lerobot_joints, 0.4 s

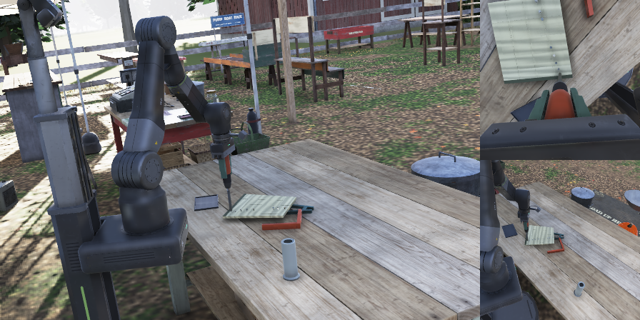R joints -61 33 105 0 42 82, 308 313 173, 0 0 -100, -36 -93 0, 36. Torso joints 491. Base. Camera 412 -1543 740, -3 96 -27, 99 -1 -11
{"j1.pos": -61.0, "j2.pos": 33.1, "j3.pos": 105.3, "j4.pos": -0.5, "j5.pos": 41.9, "j6.pos": 82.3, "grip.pos": 33, "t1.pos": 491.3, "forward.pos": 0.0, "left.pos": 0.0, "turn_left.pos": 0.0}

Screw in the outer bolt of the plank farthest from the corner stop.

{"j1.pos": -61.0, "j2.pos": 33.5, "j3.pos": 105.7, "j4.pos": -0.3, "j5.pos": 40.9, "j6.pos": 82.4, "grip.pos": 0, "t1.pos": 490.9, "forward.pos": 0.0, "left.pos": 0.0, "turn_left.pos": 0.0}
